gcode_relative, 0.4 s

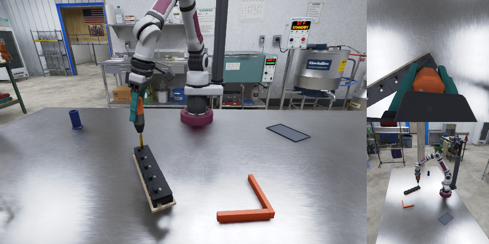R 361 -196 924, -4 -25 -97, -99 12 1, 33. Camera 896 -5 1137, -91 -7 -40, -7 100 -1

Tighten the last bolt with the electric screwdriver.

G91 G1 X-0.9 Y0.1 Z-0.1 A0.0 B0.0 C0.0 S0.0
